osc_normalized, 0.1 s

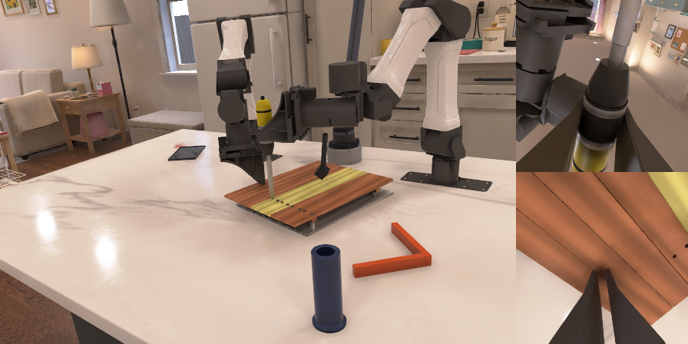R 344 -40 53, 15 14 -98, 70 69 20, 9. L 405 30 185, 31 -95 0, 95 31 0, 31. Camera 1110 585 411, -73 -60 -32, -61 79 -10

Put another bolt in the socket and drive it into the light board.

[0.000, 0.000, 0.000, 0.000, 0.000, 0.000, 0.76, 0.000, 0.000, 0.000, 0.000, 0.000, 0.000, 0.29]
